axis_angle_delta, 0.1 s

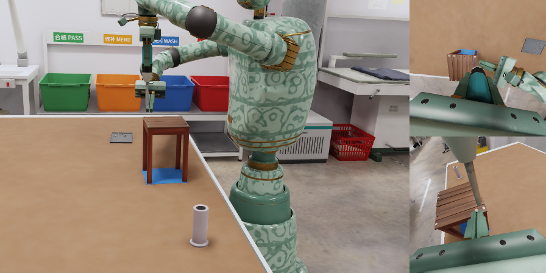R 472 63 225, 10 82 -56, 99 -12 1, 2. L 484 83 392, -1 0 -100, -14 -99 0, 34. Base. Camera 620 1620 588, -21 -94 -28, -98 21 5

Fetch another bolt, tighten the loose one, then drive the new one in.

right position: 0.7 -3.3 -0.8; rotation: -0.68 0.06 0.73 6.6; gripper: 0.0
left position: -0.3 -3.8 0.9; rotation: -0.04 -0.01 -1.00 12.4; gripper: 0.0
base: 0.0 0.0 0.0
